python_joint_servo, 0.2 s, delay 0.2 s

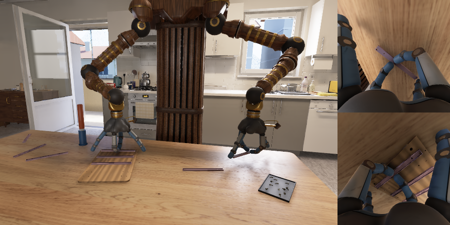R joints 65 51 -119 105 44 -78 42, 509 -217 14, 0 0 -100, 97 22 0, 7, tips 0 -13 163, 132 0 168, 0 13 163, -131 0 169. L joints 85 74 -137 113 51 -57 -93, 406 442 30, 0 0 -100, 75 66 0, 7, tips 0 13 164, 137 0 165, 0 -13 163, -132 0 169. Torso joints 491. Base. Camera 1362 241 408, -96 -21 -20, -22 98 1
right.servo_j([1.135, 0.882, -2.070, 1.826, 0.762, -1.370, 0.733])
right.gripper.move(0.007)
right.move_thumb(0.000, -0.013, 0.163)
right.move_index(0.132, 0.000, 0.168)
right.move_middle(0.000, 0.013, 0.163)
right.move_ring(-0.131, 0.000, 0.169)
left.servo_j([1.480, 1.295, -2.383, 1.968, 0.895, -0.999, -1.615])
left.gripper.move(0.007)
left.move_thumb(0.000, 0.013, 0.164)
left.move_index(0.137, 0.000, 0.165)
left.move_middle(0.000, -0.013, 0.163)
left.move_ring(-0.132, 0.000, 0.169)
torso.move(0.491)
base.move(0.000, 0.000, 0.000)

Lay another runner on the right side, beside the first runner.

right.servo_j([1.097, 0.890, -2.051, 1.798, 0.805, -1.392, 0.692])
right.gripper.move(0.000)
right.move_thumb(0.000, -0.010, 0.161)
right.move_index(0.131, 0.000, 0.168)
right.move_middle(0.001, 0.010, 0.161)
left.gripper.move(0.000)
left.move_thumb(0.000, 0.010, 0.162)
left.move_index(0.138, 0.000, 0.165)
left.move_middle(0.000, -0.010, 0.161)
left.move_ring(-0.138, 0.000, 0.164)
